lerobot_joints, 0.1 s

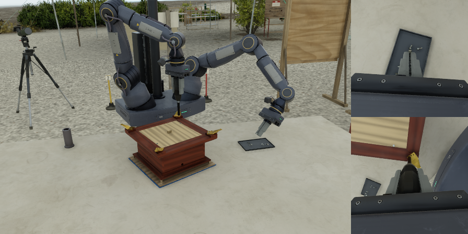R joints -34 16 4 112 -19 66 119, 335 -56 276, 0 0 -100, -95 -31 0, 31. L joints 26 56 2 70 16 66 52, 533 271 60, -6 -64 -76, -100 9 0, 2. Torso joints 514. Base. Camera 1470 -656 659, -83 42 -37, 47 88 -3
{"right_j1.pos": -33.7, "right_j2.pos": 16.2, "right_j3.pos": 3.5, "right_j4.pos": 111.6, "right_j5.pos": -18.8, "right_j6.pos": 66.1, "right_j7.pos": 118.9, "right_grip.pos": 29, "left_j1.pos": 25.7, "left_j2.pos": 56.3, "left_j3.pos": 1.6, "left_j4.pos": 69.9, "left_j5.pos": 16.4, "left_j6.pos": 66.1, "left_j7.pos": 52.1, "left_grip.pos": 2, "t1.pos": 513.9, "forward.pos": 0.0, "left.pos": 0.0, "turn_left.pos": 0.0}

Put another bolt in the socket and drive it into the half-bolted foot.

{"right_j1.pos": -33.5, "right_j2.pos": 16.3, "right_j3.pos": 3.4, "right_j4.pos": 112.2, "right_j5.pos": -18.9, "right_j6.pos": 64.9, "right_j7.pos": 118.8, "right_grip.pos": 19, "left_j1.pos": 25.8, "left_j2.pos": 56.2, "left_j3.pos": 1.6, "left_j4.pos": 70.1, "left_j5.pos": 16.6, "left_j6.pos": 66.0, "left_j7.pos": 52.3, "left_grip.pos": 2, "t1.pos": 513.6, "forward.pos": 0.0, "left.pos": 0.0, "turn_left.pos": 0.0}
